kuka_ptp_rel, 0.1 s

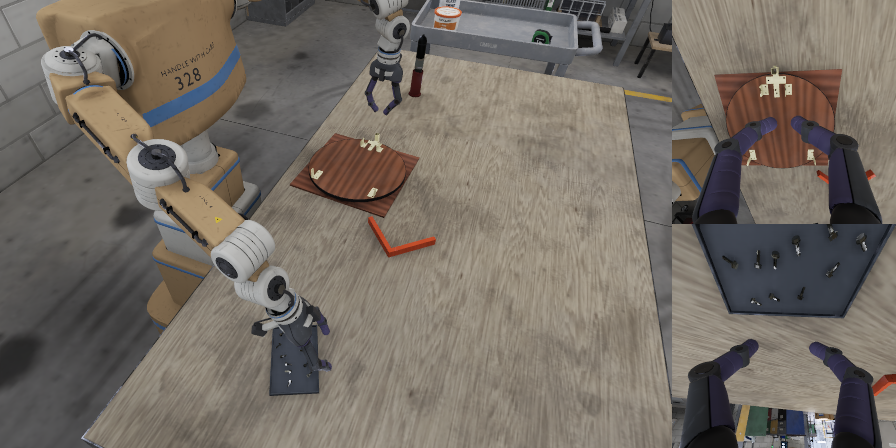R joints 78 29 -86 19 -57 13 -33, 592 -422 49, 39 17 -91, -42 91 0, 60, tips 0 -38 146, 0 38 146. L joints 105 22 -111 65 -83 20 -54, 478 277 170, -4 0 -100, 100 -9 -4, 15, tips 0 16 146, 0 -16 146. Torso joints 483. Base. Camera 760 -808 824, -25 65 -71, 93 37 1

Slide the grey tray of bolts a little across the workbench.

R: PTP_REL {A1 -0.22, A2 -0.01, A3 0.20, A4 0.13, A5 0.16, A6 -0.20, A7 0.03}
R: GRIP(60.1)
L: GRIP(15.3)
